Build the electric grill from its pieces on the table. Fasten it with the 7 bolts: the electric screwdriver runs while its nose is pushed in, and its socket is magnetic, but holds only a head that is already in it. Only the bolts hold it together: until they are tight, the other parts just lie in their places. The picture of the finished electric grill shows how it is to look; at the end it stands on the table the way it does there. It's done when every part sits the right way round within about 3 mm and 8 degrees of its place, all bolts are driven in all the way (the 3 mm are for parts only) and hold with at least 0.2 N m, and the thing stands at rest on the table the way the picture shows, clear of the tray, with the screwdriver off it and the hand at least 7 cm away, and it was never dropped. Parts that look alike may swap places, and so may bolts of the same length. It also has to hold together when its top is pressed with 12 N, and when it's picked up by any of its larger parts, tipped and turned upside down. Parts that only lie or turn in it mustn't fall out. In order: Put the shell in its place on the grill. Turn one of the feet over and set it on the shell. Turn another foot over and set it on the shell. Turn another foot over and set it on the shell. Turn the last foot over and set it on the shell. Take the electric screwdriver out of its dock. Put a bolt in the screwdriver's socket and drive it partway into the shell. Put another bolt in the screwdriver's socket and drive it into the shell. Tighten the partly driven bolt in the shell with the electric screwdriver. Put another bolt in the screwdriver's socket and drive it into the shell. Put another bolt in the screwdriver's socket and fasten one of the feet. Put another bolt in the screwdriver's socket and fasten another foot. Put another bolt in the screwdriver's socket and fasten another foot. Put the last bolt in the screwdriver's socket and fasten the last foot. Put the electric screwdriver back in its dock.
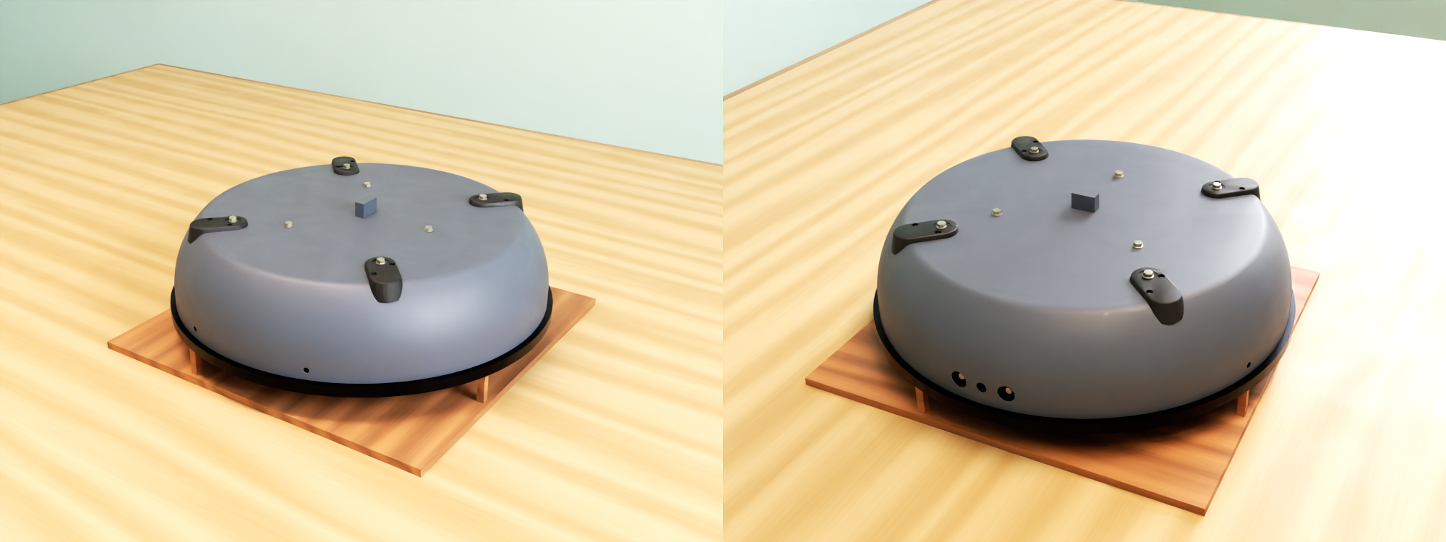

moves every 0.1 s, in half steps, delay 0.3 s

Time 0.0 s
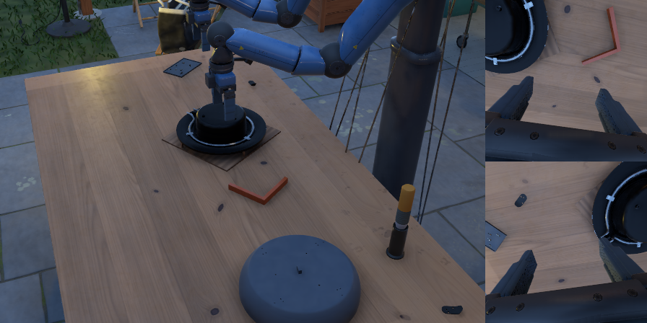C536 R461713718500600500537500407094e536680707 L485714604500600500537500407094e562673602

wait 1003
R500506500 L500506500
R500520500e500522500 L500520500e500522500
R500536500e500540500 L500536500e500540500
R500542500e500548500 L500542500e500548500
R500536500e500540500 L500536500e500540500
R500522500 L500524500
hold
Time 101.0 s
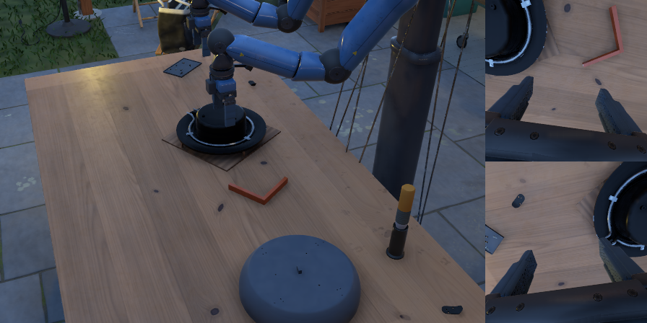C536 R461721718500600500537500407094e536687707 L485721604500600500537500407094e562680602

hold
hold
hold
R500502500
hold
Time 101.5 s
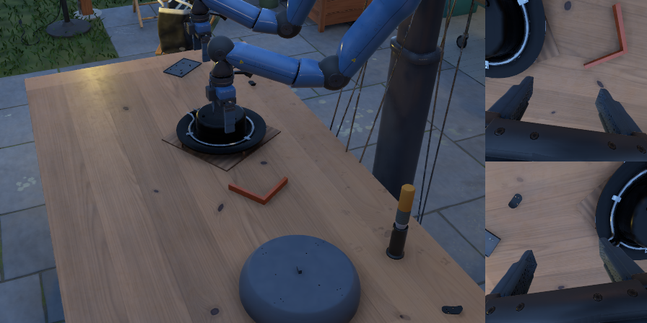C536 R461723718500600500537500407094e537690707 L485724604500600500537500407094e562683602

hold
hold
hold
hold
hold
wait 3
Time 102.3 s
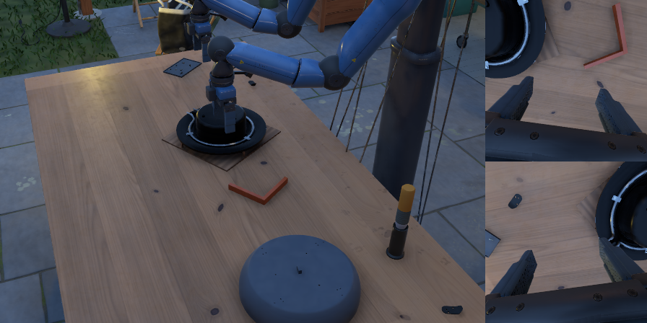C536 R461724718500600500537500407094e537690707 L485724604500600500537500407094e562683602

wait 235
L501498498
L502500482500494500500
L501506462500488500494
L502510439500482500500
L506512420500476500488
L510514406500472500500
L515516399500470500491
L521516401500468500500
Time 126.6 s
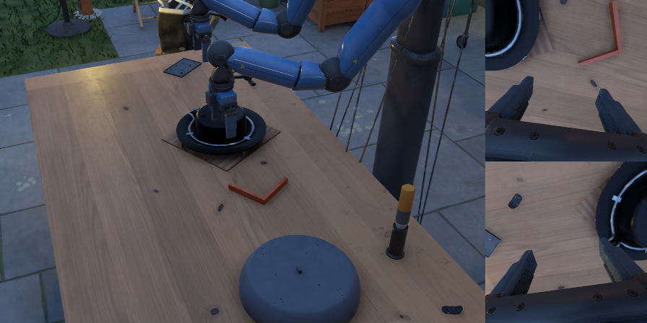C536 R461724718500600500537500407094e537690707 L485725594501600500547500412093e563683597

L526516404500468500495
L532516406497468501500
L537518409497470501494
L543518411500470500500
L549516413500468500495
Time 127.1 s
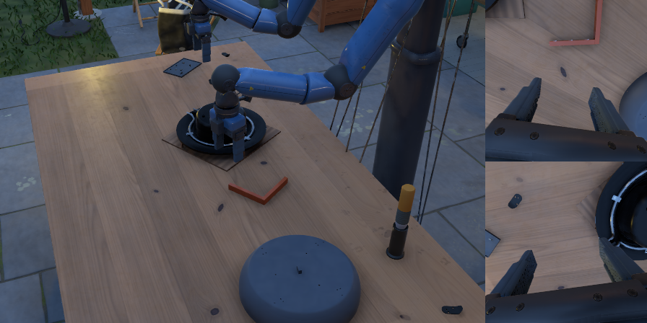C536 R461724718500600500537500407094e537690707 L490730567500600501571500429072e567684587

L554516413498468499500
L554518416498468499495
L553518418500468500500
L550516415500468500495
L549514413498470499500
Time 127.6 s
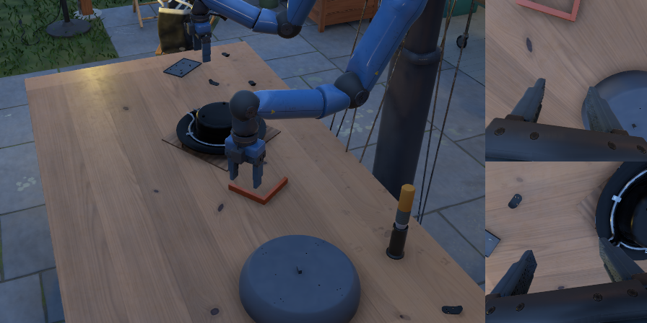C536 R461724718500600500537500407094e537690707 L504735542501600500589500454056e573686579

L551514414498470499494
L551516414499468502500
L551516414499468502495
L549516413498468499500
L547514416498468499496
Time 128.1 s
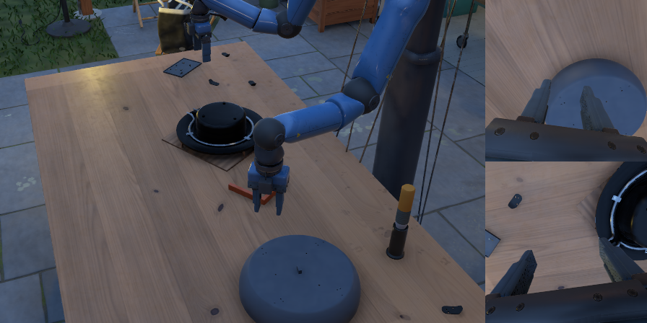C536 R461724718500600500537500407094e537690707 L518740518501600501599499483045e577684570

L545514422500470500500
L542514430500474500500e505486457
L533510447498482499500
L521504468498488499500
L510500485
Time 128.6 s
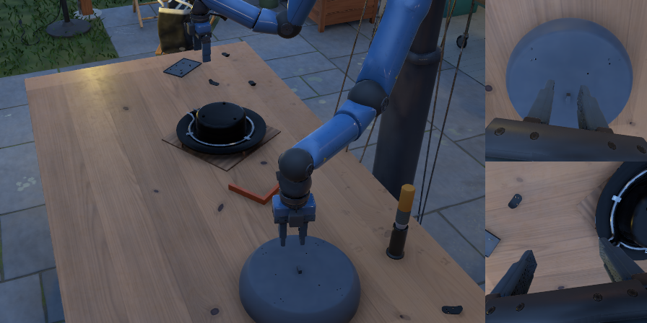C536 R461724718500600500537500407094e536690707 L531745495500600501599499513036e578679557

L504500498499500502503
L500498500499500502500
hold
hold
L500500500500500500503
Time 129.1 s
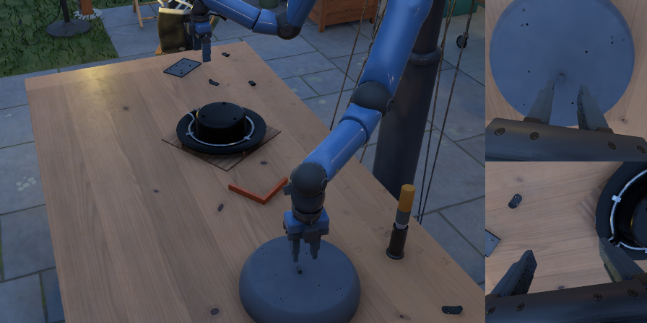C536 R461724718500600500537500407094e536691707 L535746489500600500598500520036e579678554

L499500502500500500495
hold
hold
hold
hold
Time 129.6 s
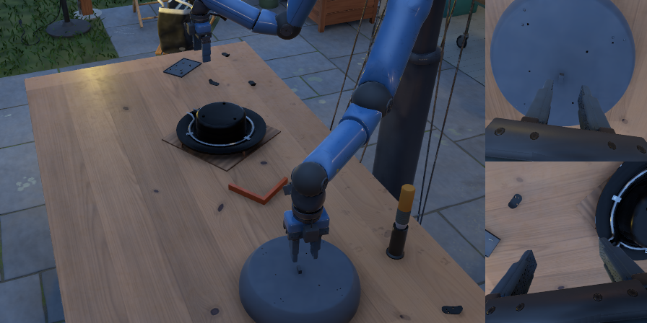C536 R461724718500600500537500407094e536691707 L535746489500600500598500521039e579678554

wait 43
L498508499
L492522497500502500500
L491530496
L491530496
L494528498
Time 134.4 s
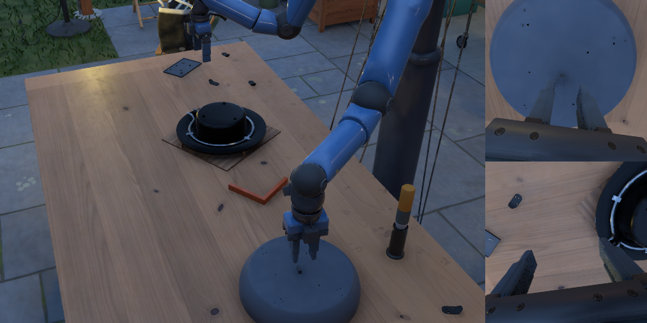C536 R461724718500600500537500407094e536691707 L534748489500600500598500520034e578677553

L496522499
L500518500
L502516501
L502512501
hold
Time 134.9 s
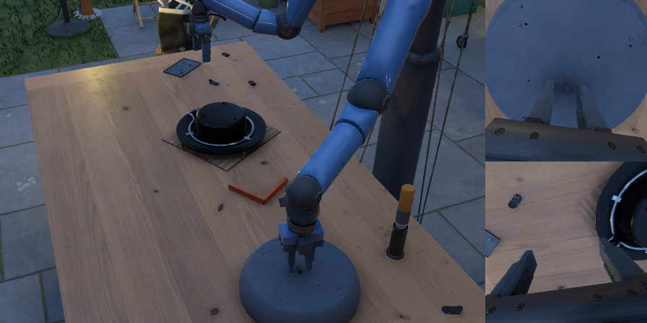C536 R461724718500600500537500407094e536691707 L532756488500600500598500520034e576674550

hold
L500500500500500500466
hold
L500498500
hold
hold
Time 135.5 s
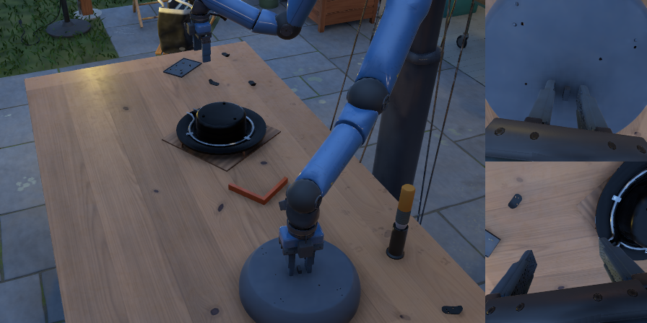C536 R461724718500600500537500407094e536691707 L533757488500600500598500520034e575673550

hold
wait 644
L500498500
L501488498
L501476498
L501458498
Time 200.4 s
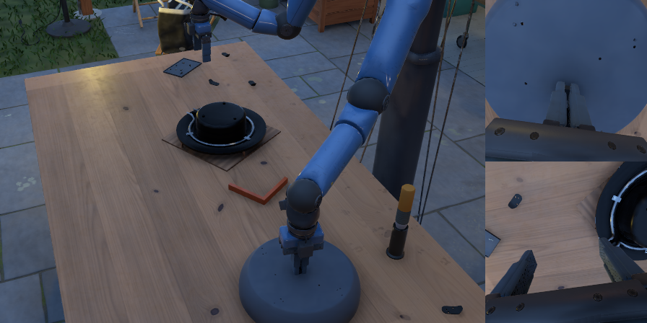C536 R461724718500600500537500407094e536691707 L533757488500600500598500520008e576673550

L501444506498504499500
L495444528498518499500
L486452553500534500500
L479466570500544500500
L474472579500552500500
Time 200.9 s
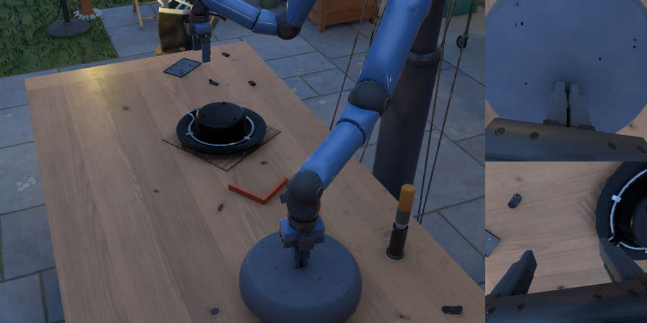C536 R461724718500600500537500407094e536691707 L533750488501600500598499519008e577676553

L475478584500554500500
L476478583500554500500
L476476583500554500500
L475474584500554500500
L475476584501552498500
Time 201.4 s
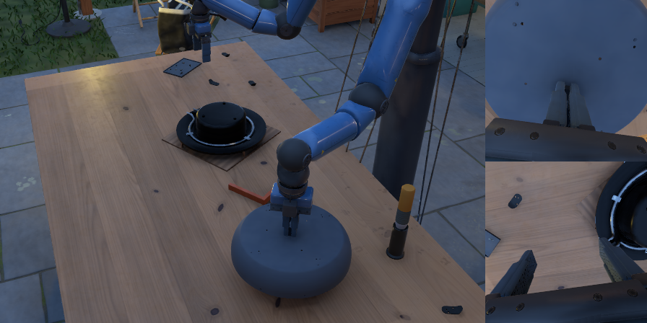C536 R461724718500600500537500407094e536691707 L527741510500600500595500470008e581687570

L476478583501552498500
L474476581502554501500
L473476583502554501500
L476474583500552500500
L476474583500552500500
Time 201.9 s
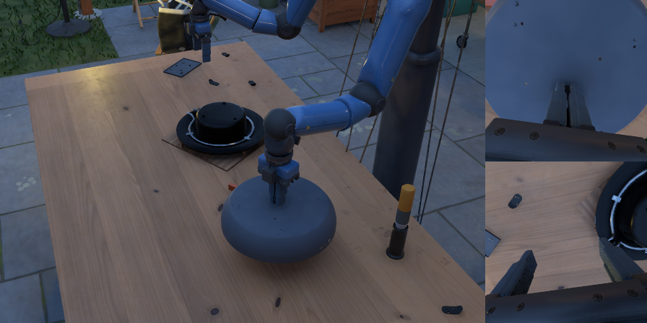C536 R461724718500600500537500407094e536691707 L520735530501600500571499429008e582690579

L476476583500554500500
L476478583500554500500
L476478583502552501500
L475478584502554501500
L475482584500554500500
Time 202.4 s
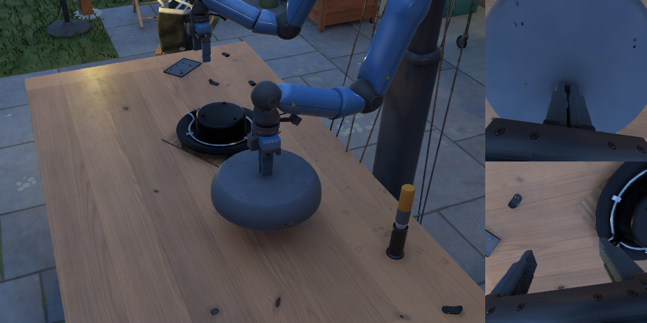C536 R461724718500600500537500407094e536691707 L513729555501600500519500402008e582692589

L475486584499554502500
L475488584501554503500
L476488585502554501500
L476490585500554500500
L474494586500554500500
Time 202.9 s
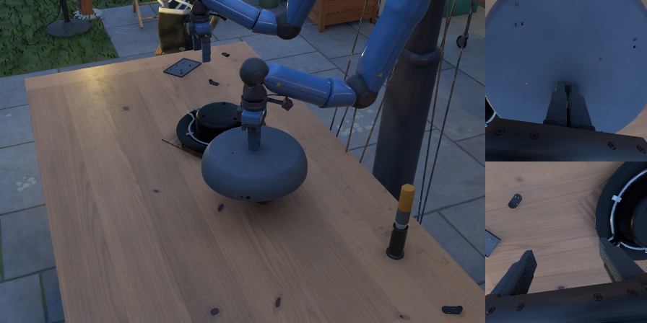C536 R461724718500600500537500407094e536691707 L505725579500600500466500406008e579692595

L472498585500554500500
L472500585500556500500
L473498583502554501500
L476496583502554501500
L476494583502554501500
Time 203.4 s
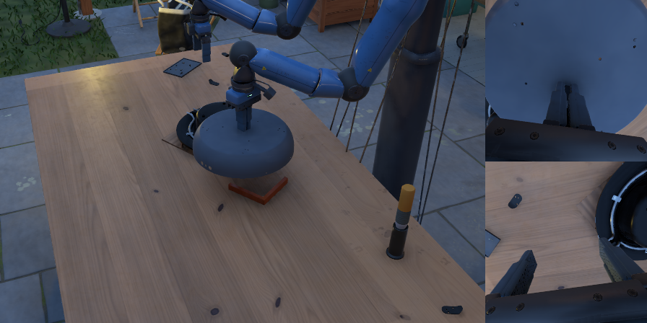C536 R461724718500600500537500407094e536691707 L498725602501600499422500437008e573690603

L476494583500554500500
L476492583499554502500
L477494584502554501500
L477496584502554501500
L476496585502554501500
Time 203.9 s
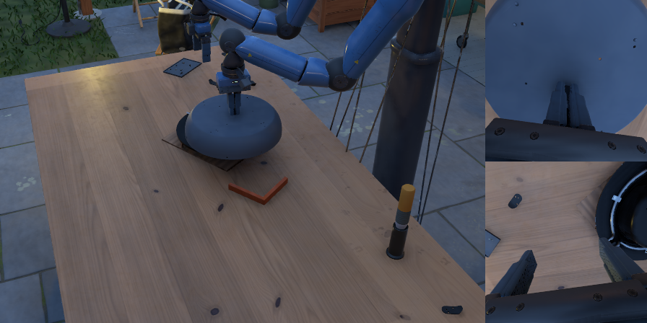C536 R461724718500600500537500407094e536691707 L490725625501600499401501487008e566685611

L476494585502554501500
L477496584502554501500
L481508571499546502500
L485522558499534502500
L493534536502522501500
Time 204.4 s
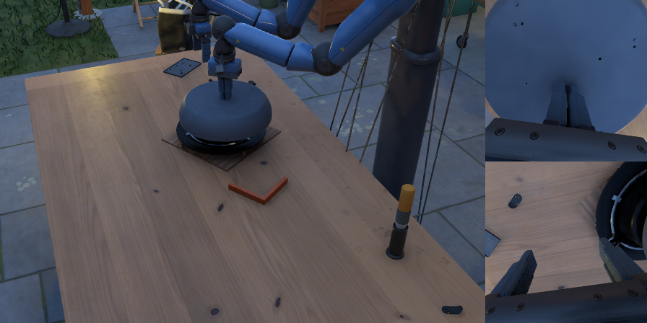C536 R461724718500600500537500407094e536691707 L483726649501600500409501541008e557677622

L496540517502512501500
L498542503
L500536500
L501524498
L500510500
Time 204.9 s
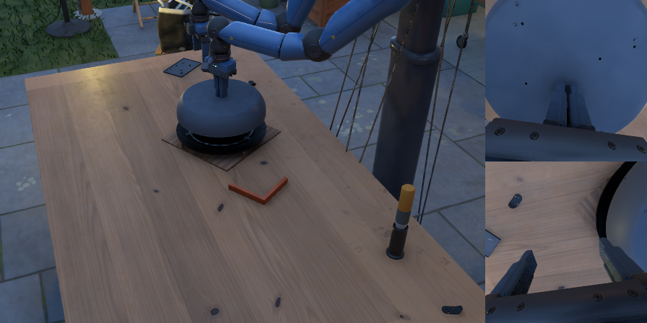C536 R461724718500600500537500407094e536691707 L480735661500600500423501563008e553673628

L500502500
L501500498
L501500498
hold
hold
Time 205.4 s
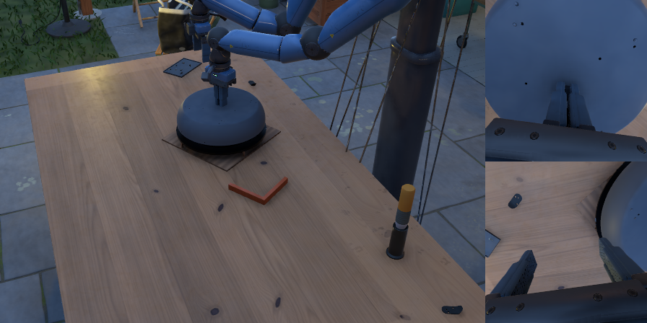C536 R461724718500600500537500407094e536691707 L480741661500600500422500563008e553672628

hold
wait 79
L500496500
L502504501
L501512503
L501512503
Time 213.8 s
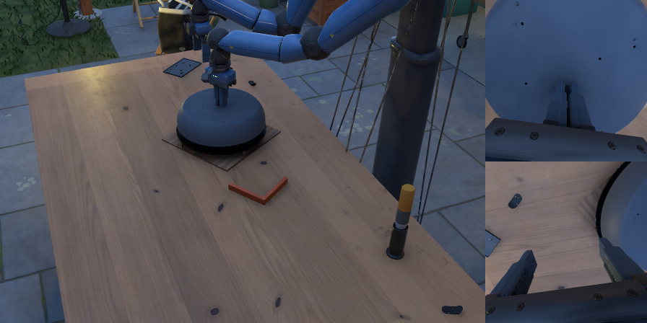C536 R461724718500600500537500407094e536691707 L480742660500600500422500563008e553672628

L499508502
L500506500
L500504500
L502502501
L503502499
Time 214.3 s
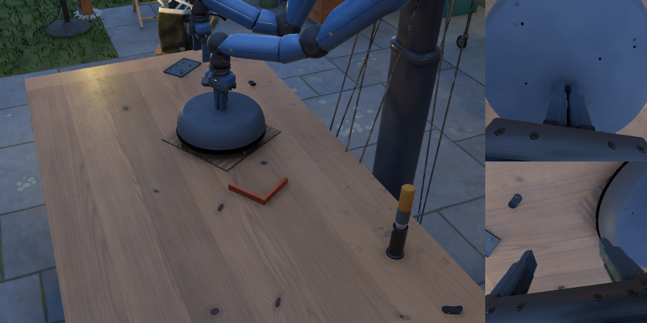C536 R461724718500600500537500407094e536691707 L480746661500600500422500563008e552671628

L502500501
L500500500
hold
hold
hold
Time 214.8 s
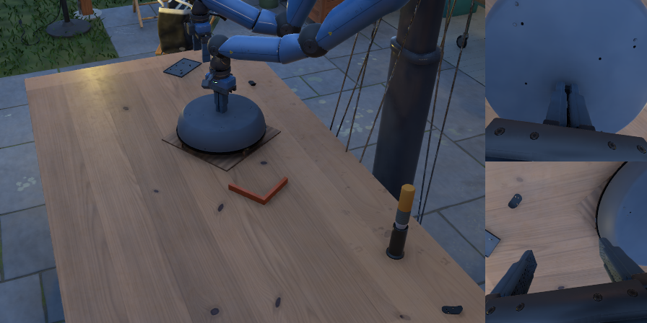C536 R461724718500600500537500407094e536691707 L480748661500600500422500563008e551670629

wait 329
L500500500500500500526
hold
L502498501
hold
L501498498
L501486498
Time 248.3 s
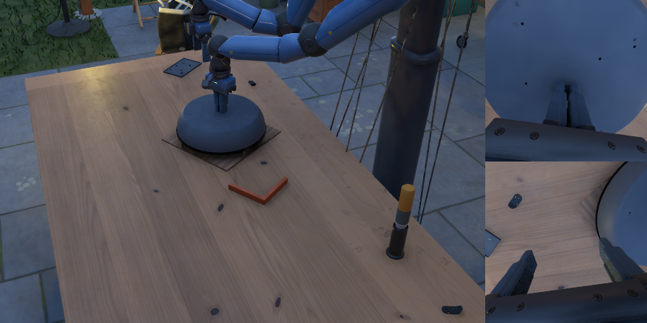C536 R461724718500600500537500407094e536691707 L480748661500600500422500563022e551670629

L500470500
L502456501
L504446501
L502438501
L502438501
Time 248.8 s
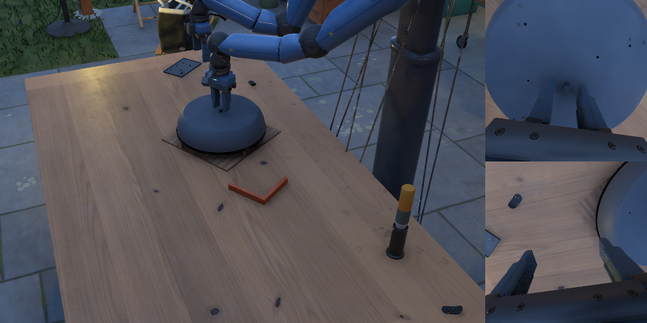C536 R461724718500600500537500407094e536691707 L480743661500600500422500563034e552672628

L502450501
L500468500
L500482500
hold
hold
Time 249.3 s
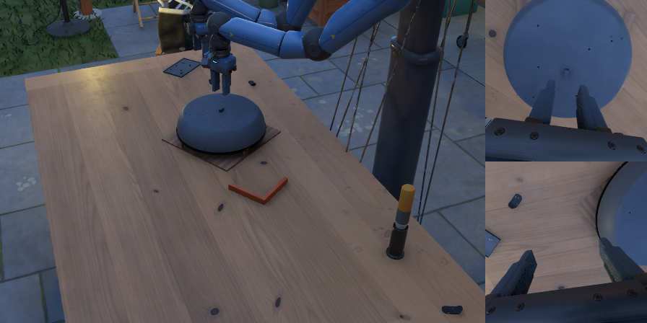C536 R461724718500600500537500407094e536691707 L480728661500600500422500563034e553673628

hold
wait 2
R500506500 L500506500
R500520500e500520500 L500522500e499518502
R503534499e500538500 L500536500e499538502
R500540500e500546500 L500540500e500544500
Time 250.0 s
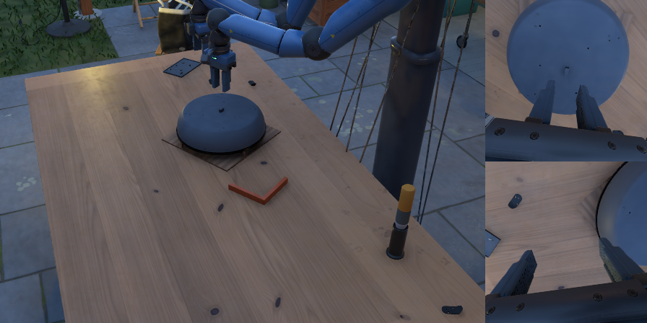C536 R461724718500600500537500407094e536691707 L480727661500600500422500563034e553672628

R498534499e500538500 L500534500e500536500
R500522500 L500522500
hold
hold
hold
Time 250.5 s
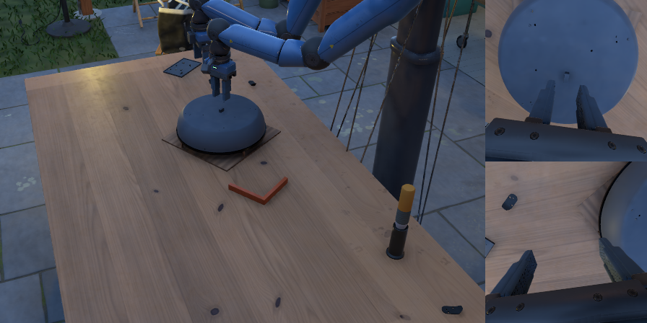C536 R461733718500600500537500407094e536700707 L480736661500600500422501563034e553681628

hold
hold
hold
hold
hold
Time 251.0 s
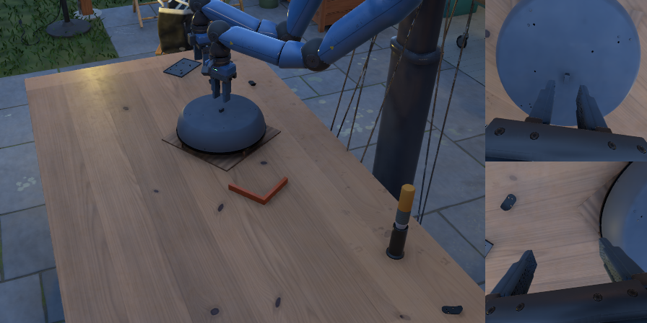C536 R461734718500600500537500407094e537700707 L480736661500600500422500563034e553681628

hold
hold
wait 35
L503500488500494500500
L507500468500484500500
L511500445500470500500
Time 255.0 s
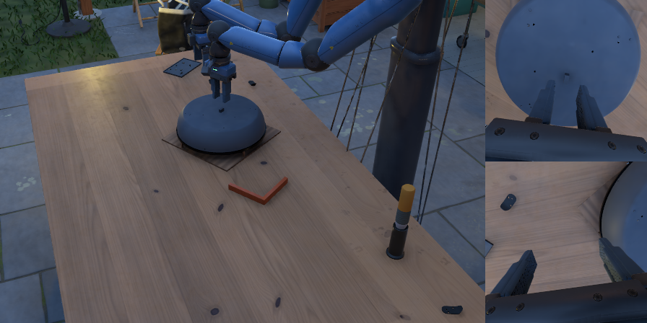C536 R461734718500600500537500407094e537700707 L480736661500600500422500563034e553681628

L514500422500456500504
L516502407500448500500
L518502401499446497500
L518502401499444497500
L519502404500442500504
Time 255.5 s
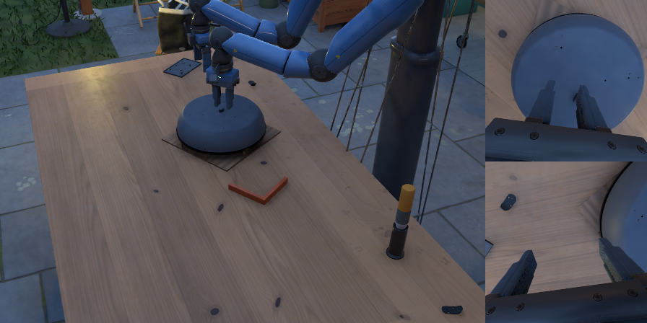C536 R461734718500600500537500407094e537700707 L483737644500600500406500534034e559689619

L523504405500442500500
L528506405498442499497
L531506407498440499500
L535506408498438499507
L543506411498438499500
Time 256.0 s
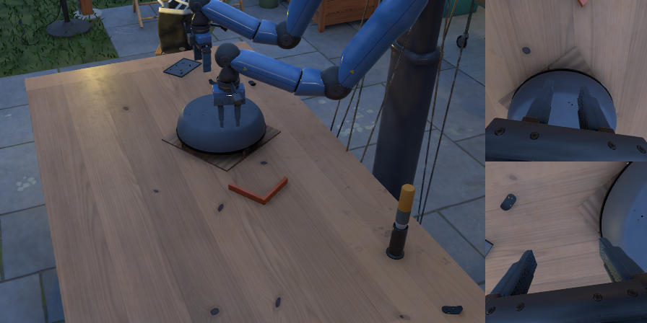C536 R461734718500600500537500407094e537700707 L490738617501600500402501479038e567695607

L548508414500438500500
L554508416500438500500
L560508418498438499500
L564510420498438499500
L562512421501436498500
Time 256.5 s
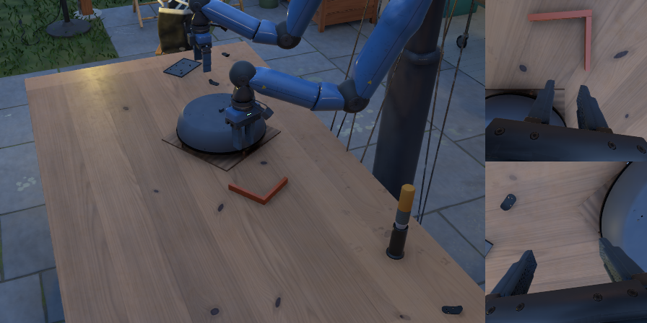C536 R461734718500600500537500407094e537700707 L502740593500600501432501427035e579701599

L561512420501436498504
L559512419498438499500
L557512423498438499500
L559512424498436499500
L561510423498438499500
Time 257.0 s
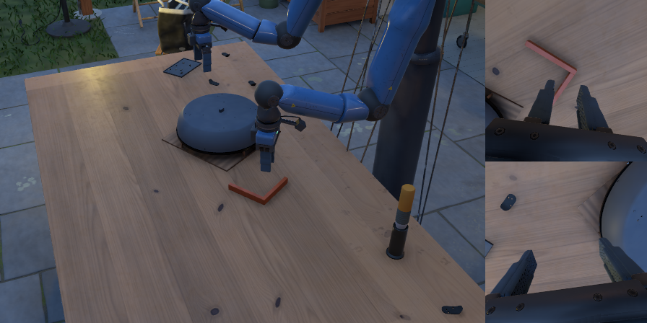C536 R461734718500600500537500407094e537700707 L519743570500600501487501401035e592705595

L562510421500438500500
L561510420500436500500
L560512418498436499500
L560512415498438499503
L559510416498438499500
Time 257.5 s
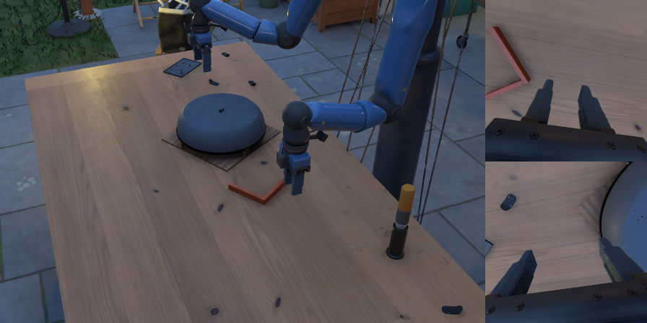C536 R461734718500600500537500407094e537700707 L536746549500600502547502412039e599706593

L560510418498438499500
L561510416498436499500
L562512419500436500503
L562514421500438500496
L561514423498438499500
